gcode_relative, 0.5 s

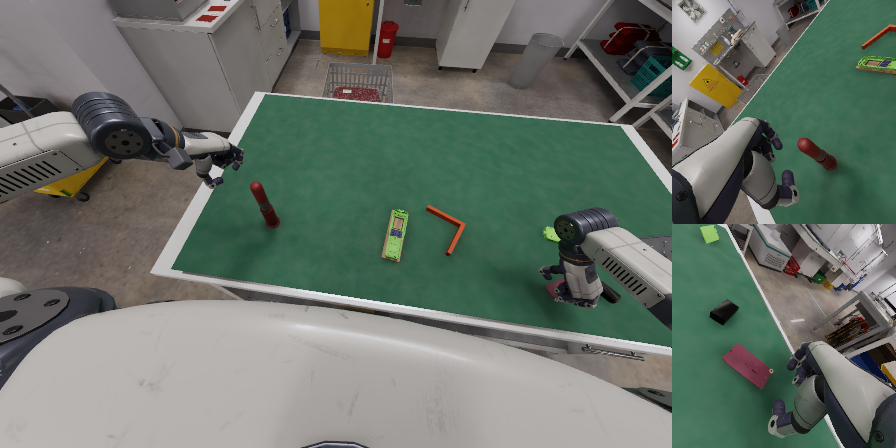R 356 -556 45, 0 0 -100, -81 -59 0, 30, tips 16 16 107, 16 78 107, 6 44 74, -10 40 66, -22 39 59. L 441 319 251, 0 -1 -100, -91 42 0, 20, tips 17 -22 107, 17 -71 108, 6 -43 74, -10 -40 66, -21 -39 60. Base. Head 9 60. Camera 116 10 660, 49 8 -87, 15 -99 0

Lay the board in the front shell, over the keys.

T1 G91 G1 X18.0 Y-47.7 Z-6.8 A-0.1 B0.4 C-5.1 S30.6
T2 G91 G1 X0.0 Y0.0 Z0.0 A0.0 B0.0 C0.0 S20.3
